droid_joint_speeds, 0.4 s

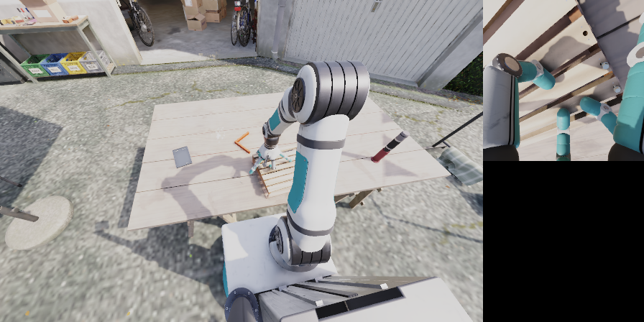R joints 7 24 123 -7 31 -7, 489 -68 837, 0 -7 -100, 99 11 0, 43, tips 0 -29 133, 113 -37 129, 18 24 133, -17 23 133, -112 -36 130. Torso joints 637. Base. Head -11 55. Camera 13 173 1573, 57 -11 -82, -18 -98 0

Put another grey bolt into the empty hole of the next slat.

[-0.05, -0.20, 0.04, 0.06, 0.17, 0.38, 0.79, 0.000, 0.016, 0.000, 0.000, 0.000, 0.000, -0.011, -0.012, -0.003, 0.008, -0.011, 0.000, 0.000, 0.000, 0.000, 0.000, 0.000, 0.000, 0.000, 0.00, 0.00]
